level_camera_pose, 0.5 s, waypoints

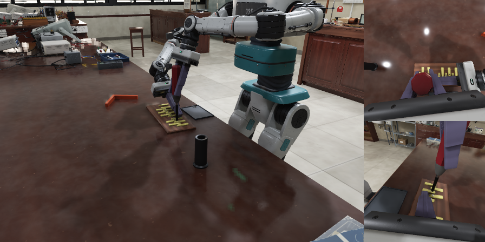R -13 455 1104, 40 57 -71, -87 0 -49, 0. L -29 340 1056, -29 94 -18, -52 0 86, 33. Base. Camera 489, 0 40 91, 100 0 0
R497614526540557429413500451000 L493585514471594482448500586033 B500500500

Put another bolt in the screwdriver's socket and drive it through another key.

R497614526540558429413500451000 L493586514471594483449500586000
